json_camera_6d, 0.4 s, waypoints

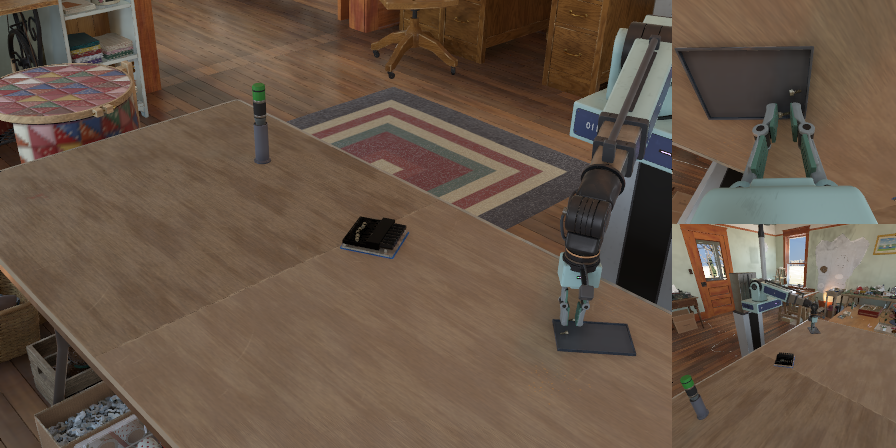R 469 183 1680, 1 87 50, -100 -4 8, 16. Base. Camera 1040, -1 -86 -50
{"arm": {"position": [0.469, 0.183, 1.680], "rotation": [-0.086, 0.499, -0.862, -0.996, -0.036, 0.078], "gripper": 0.016}, "base": [0.000, 0.000, 0.000]}

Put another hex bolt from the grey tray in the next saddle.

{"arm": {"position": [0.387, 0.119, 1.727], "rotation": [-0.318, 0.477, -0.819, -0.948, -0.151, 0.281], "gripper": 0.013}, "base": [0.000, 0.000, 0.000]}
